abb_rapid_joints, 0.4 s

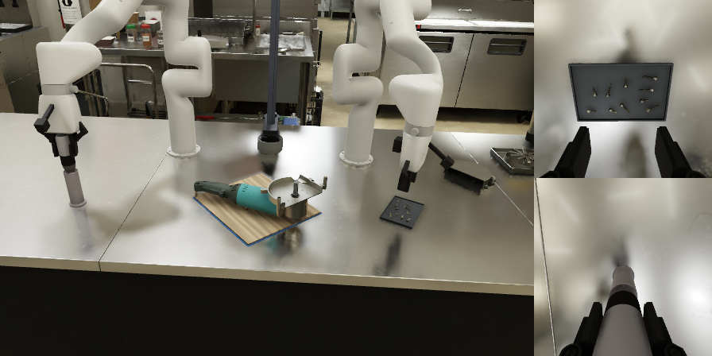R joints 2 -6 -34 133 4 43 -35, 457 -561 184, 19 1 -98, 0 -100 -1, 38. L joints -17 -9 3 147 1 42 46, 416 415 113, -1 0 -100, 87 -50 -1, 60. Camera 1468 48 674, -88 -3 -48, -5 100 3
T_ROB_R: MoveAbsJ [1.9,-5.8,-33.8,132.7,3.9,43.2,-34.5], vmax, fine, tool0;
T_ROB_R: g_MoveTo 37.5;
T_ROB_L: MoveAbsJ [-16.7,-8.9,3.4,147.4,0.6,41.7,46.4], vmax, fine, tool0;
T_ROB_L: g_MoveTo 59.7;

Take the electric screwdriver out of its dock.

T_ROB_R: MoveAbsJ [1.8,-6.2,-33.7,132.3,3.5,44.1,-34.2], vmax, fine, tool0;
T_ROB_R: g_MoveTo 0.0;
